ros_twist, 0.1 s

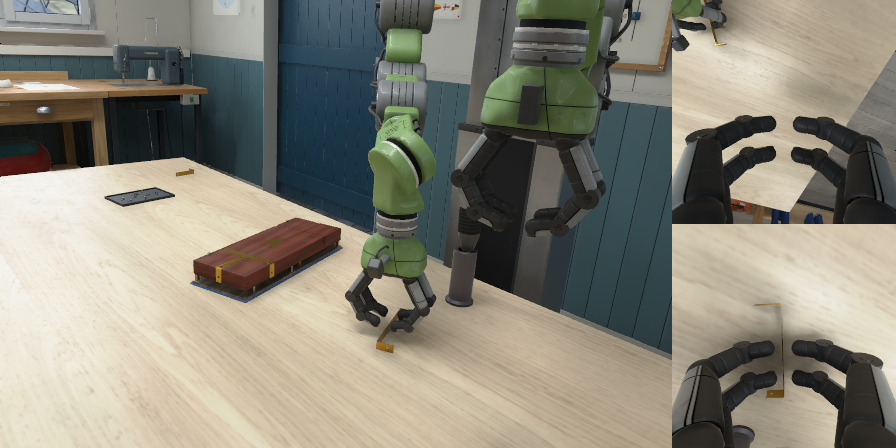R 448 165 11, 0 0 -100, 45 -89 0, 16, tips 18 -16 131, 18 16 130, -18 16 131, -18 -16 130. L 555 419 260, 0 0 -100, -34 94 0, 16, tips 19 16 130, 18 -16 131, -18 -16 131, -18 16 130. Base. Camera 1007 680 423, -62 -72 -32, -77 64 5

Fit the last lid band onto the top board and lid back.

right_twist: {linear: {x: -0.006, y: -0.001, z: -0.028}, angular: {x: 0.00, y: 0.00, z: 0.00}}
right_gripper: {position: 0.016}
right_thumb: {thumb_x: 0.000, thumb_y: 0.000, thumb_z: 0.000}
right_index: {index_x: 0.000, index_y: 0.000, index_z: 0.000}
right_middle: {middle_x: 0.000, middle_y: 0.000, middle_z: 0.000}
right_ring: {ring_x: 0.000, ring_y: 0.000, ring_z: 0.000}
left_twist: {linear: {x: 0.000, y: 0.000, z: 0.000}, angular: {x: 0.00, y: 0.00, z: 0.00}}
left_gripper: {position: 0.015}
left_thumb: {thumb_x: 0.000, thumb_y: 0.000, thumb_z: 0.000}
left_index: {index_x: 0.000, index_y: 0.000, index_z: 0.000}
left_middle: {middle_x: 0.000, middle_y: 0.000, middle_z: 0.000}
left_ring: {ring_x: 0.000, ring_y: 0.000, ring_z: 0.000}
cmd_vel: {linear: {x: 0.000, y: 0.000}, angular: {z: 0.00}}
